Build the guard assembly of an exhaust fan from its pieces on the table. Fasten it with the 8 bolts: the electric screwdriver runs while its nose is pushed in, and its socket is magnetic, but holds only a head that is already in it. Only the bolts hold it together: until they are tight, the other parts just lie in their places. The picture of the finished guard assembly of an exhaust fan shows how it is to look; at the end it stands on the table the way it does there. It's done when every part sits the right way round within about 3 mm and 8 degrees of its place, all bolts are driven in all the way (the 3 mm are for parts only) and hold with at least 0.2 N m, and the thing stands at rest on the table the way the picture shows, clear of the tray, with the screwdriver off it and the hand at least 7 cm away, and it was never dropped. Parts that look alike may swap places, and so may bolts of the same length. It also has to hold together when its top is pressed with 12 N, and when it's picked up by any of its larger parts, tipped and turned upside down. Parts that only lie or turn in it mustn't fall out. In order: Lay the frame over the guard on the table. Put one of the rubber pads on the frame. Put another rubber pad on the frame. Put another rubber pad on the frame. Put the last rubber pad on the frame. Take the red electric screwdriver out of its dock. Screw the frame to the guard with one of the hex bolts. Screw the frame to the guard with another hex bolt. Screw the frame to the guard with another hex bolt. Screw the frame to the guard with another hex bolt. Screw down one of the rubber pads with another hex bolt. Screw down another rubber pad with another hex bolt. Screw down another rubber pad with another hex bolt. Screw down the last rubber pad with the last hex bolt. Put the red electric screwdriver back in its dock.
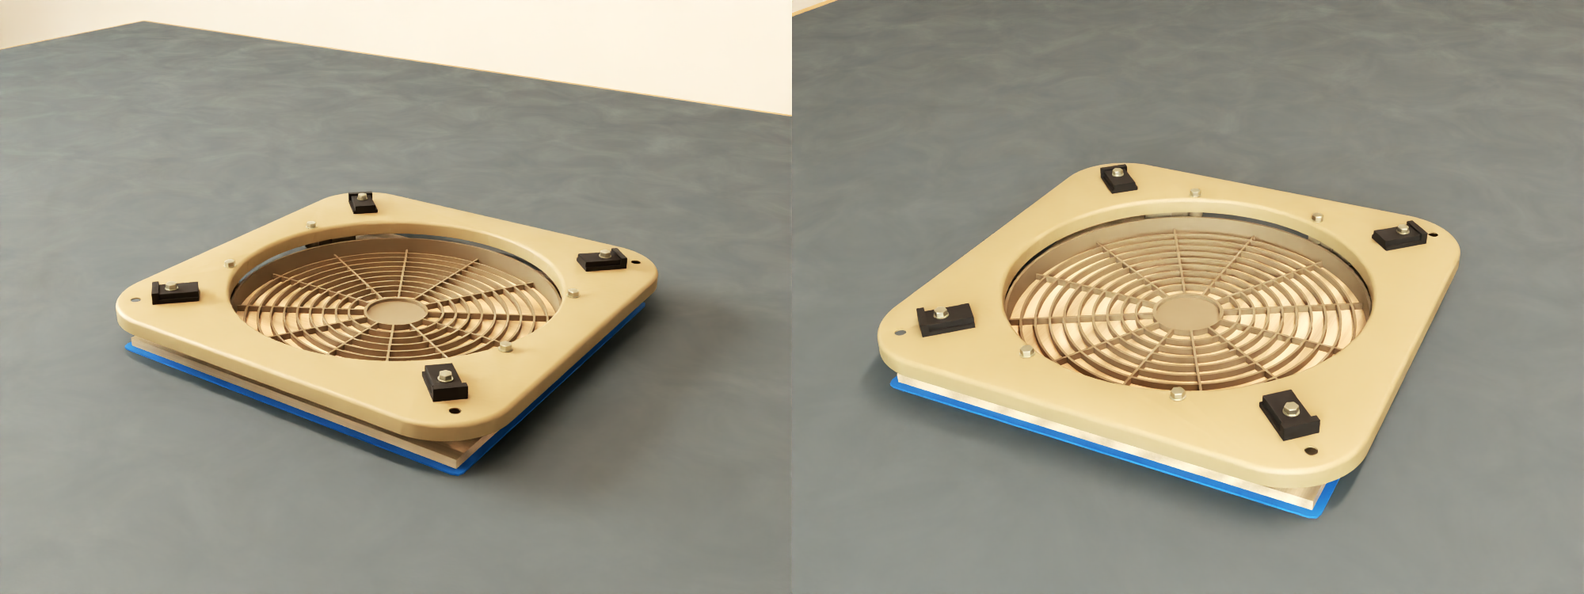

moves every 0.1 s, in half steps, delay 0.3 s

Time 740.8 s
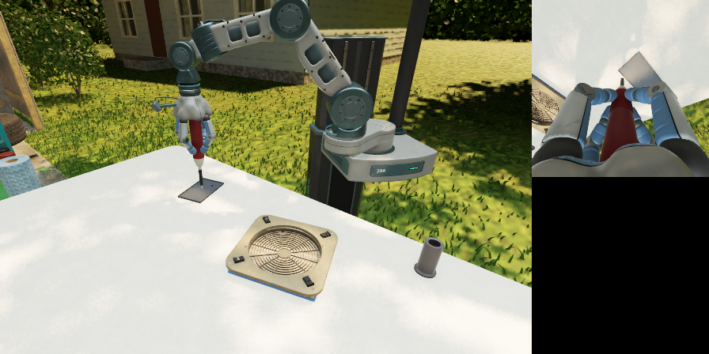C527 R449583449501600499536501593027t500479656i523500656m500525656r477500657e517495444

R595496449499480497500t501521488i462501474m503462473r538501474
R594496450499480497500t501521488i462501474m503462473r538501474
R592496451501480498500t501521488i462501474m503462473r538501474
R590496450501480498500t501521488i462501474m503462473r538501474
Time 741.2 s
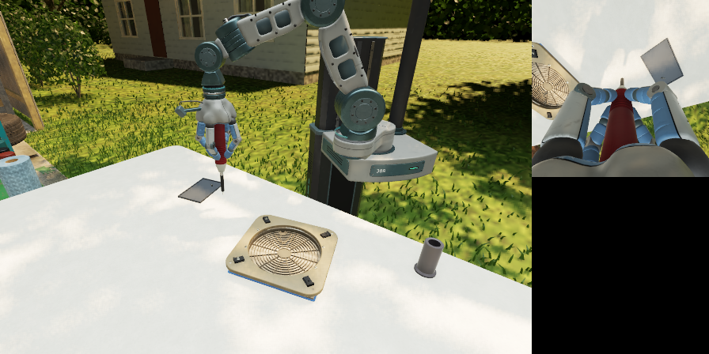C527 R468583438501600499523501597027t500479656i523500656m500525656r477500657e534488437

R590494446499480497500t501521488i462501474m503462473r538501474
R587494447499480497500t501521488i462501474m503462473r538501474
R587496447501480498500t501521488i462501474m503462473r538501474
R589496448500480500500t501521488i462501474m503462473r538501474
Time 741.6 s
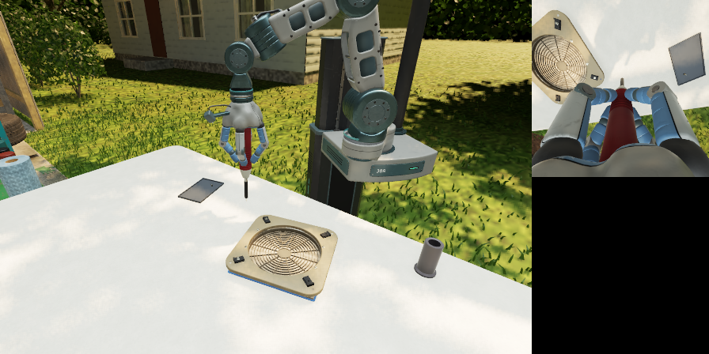C527 R487582428501600499508501600027t500479656i523500656m500525656r477500657e551484432

R593496448500480500500t501521488i462501474m503462473r538501474
R593496448499480497500t501521488i462501474m503462473r538501474
R592496447499480497500t501521488i462501474m503462473r538501474
R588496449499480497500t501521488i462501474m503462474r538501474
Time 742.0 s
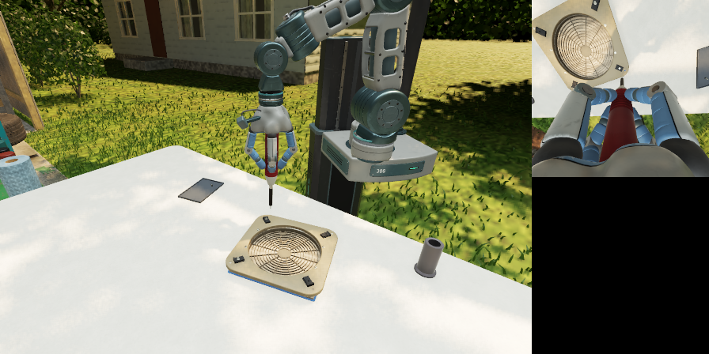C527 R506582417501600499494501600027t500479656i523500656m500525656r477500657e568483429

R586498453501482498500t501521488i462501474m503462474r538501474
R580500456501482498500t501521488i462501474m503462474r538501474
R568502461498484499500t501521488i462501474m503462474r538501474
R549510472498488499500t501521488m503462474r538501474
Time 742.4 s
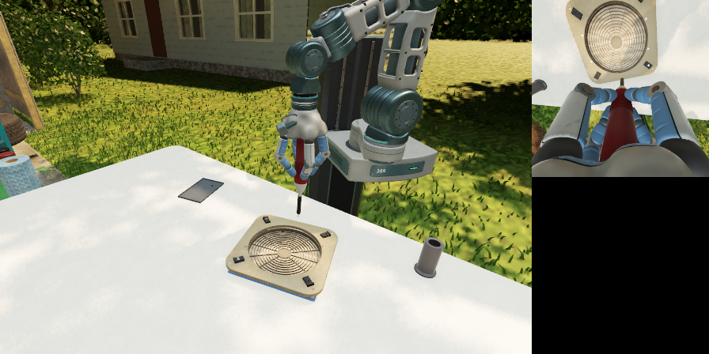C527 R525582406502600500480501598027t500479656i523500656m500525656r477500657e582482430

R532516483500494500500t501521488m503462474r538501474e512498490
R514512491t501521488m503462474r538501474
Rt501521488m503462474r538501474
Rt501521488m503462474r538501474
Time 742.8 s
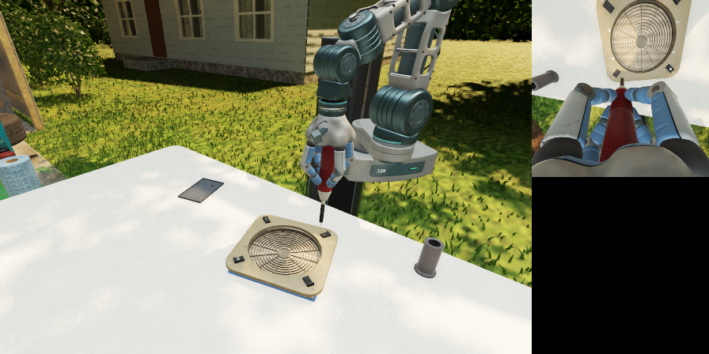C527 R535584401502600500472501596027t500479656i523500656m500525656r477500657e588483431

Rt501521488m503462474r538501474
Rt501521488m503462474r539501474
Rt501521488i462501475m503462474r539501474
Rt501521488m503462474r539501474
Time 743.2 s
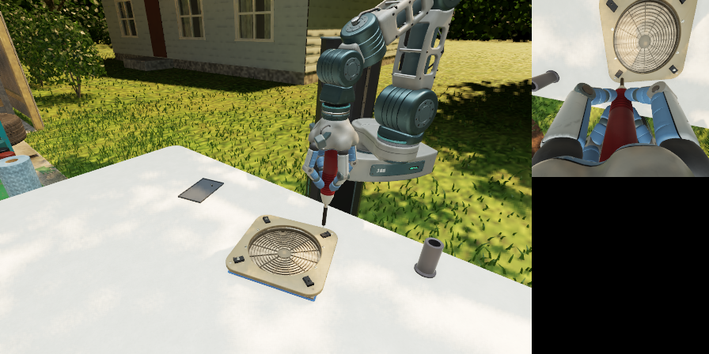C527 R536585400502600500471501596027t500479656i523500656m500525656r477500657e589482430

Rt501522488m503462474r539501474
Rt501522488m503462474r539501474
Rt501522488m503462474
Rt501522488m503462474
Rt501522488m503462474
Rt501522488m503462474r539501473
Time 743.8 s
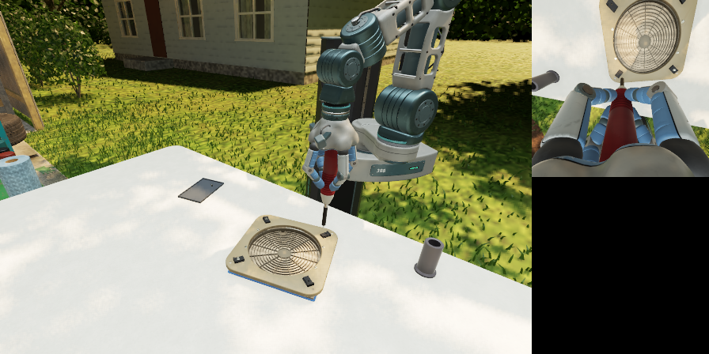C527 R536585400502600500471501596027t500479657i523500656m500525656r477500657e589482430

Rt501522488m503462474r539501473
Rt501522488m503462474r539501473
Rt501522488m503462474
R501498498t501522488m503462474
R505500491t501522488m503462474
R506502485t501522488m503462474
R507504483t501522488m503462474
R505502487t501522488m503462474
R502500492t501522488m503462474
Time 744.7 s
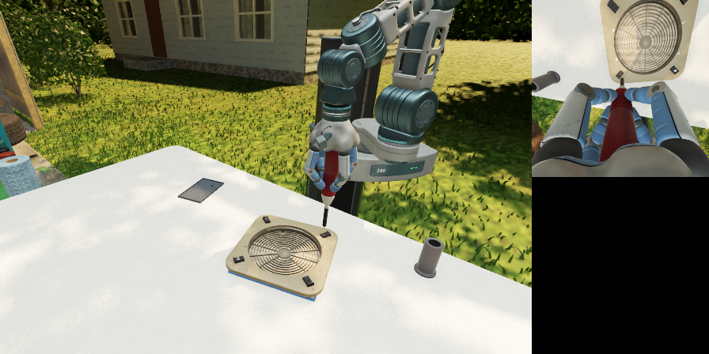C527 R537586398502600500471501596027t500479657i523500656m500525656r477500657e588482429

Rt501522488i463500475m503462474
Rt501522488m503462474
Rt501522488m503462474
Rm503462474
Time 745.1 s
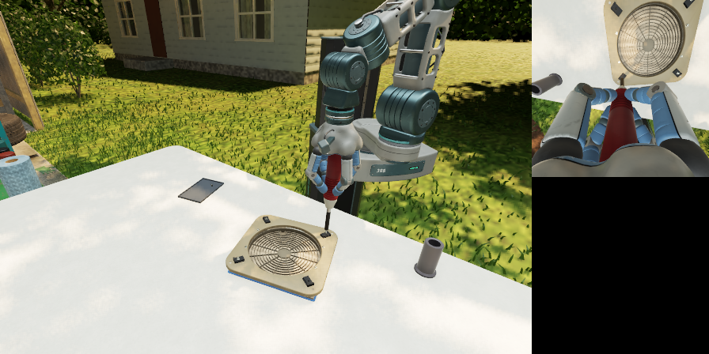C527 R538586396502600500471501596027t500479657i523500656m500525656r477500657e588482429

Rm503462474
Rm503462474
Rm503462474
Rm503462474
Rm503462474
Rt501522488m503462475
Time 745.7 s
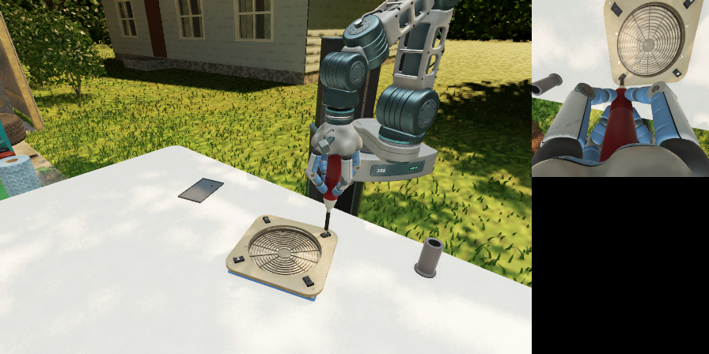C527 R538586396502600500471501596027t500479657i523500656m500525656r477500657e588482429

Rt501522488m503462475
Rt501522488m503462475
Rt501522488m503462475
Rt501522488m503462475
Rt501522488m503462475
R502496501t501522488m503462475
R502498501t501522488m503462475
R502502501t501522488m503462475
R502504501m503462475
R500504500m503462475
R500504500m503462475
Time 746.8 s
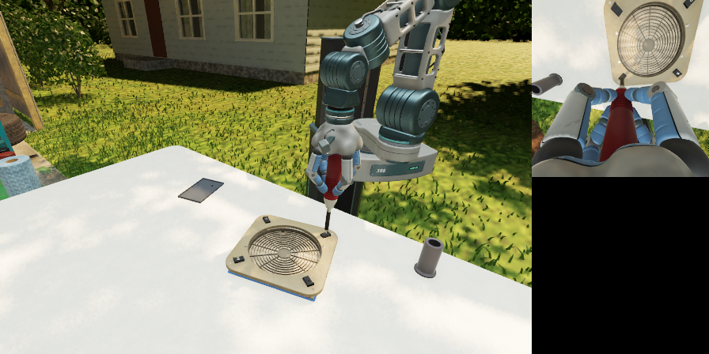C527 R538586396502600500471501596027t500479657i523500656m500525656r477500657e588482429

Rm503462475
R500500500m503462475
Rm503462475
Ri463500476m503463475
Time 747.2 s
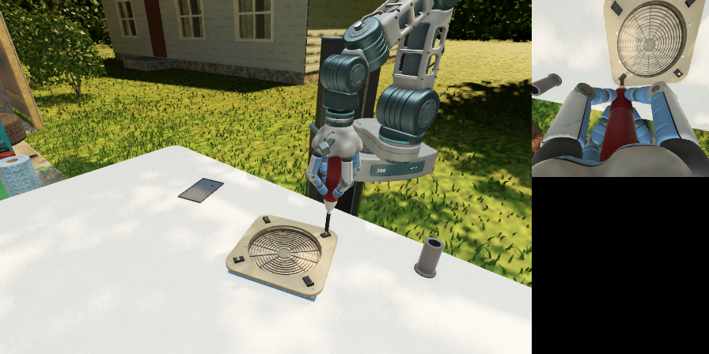C527 R538588396502600500471501596027t500479657i523500656m500525656r477500657e587482428

Rm503463475
Rm503463475
Rm503463475
Rm503463475
R503498499m503463475
Rm503463475
R502500501t501522487m503463475r539500472
Rt501522487m503463475
R498500504t501522487m503463475
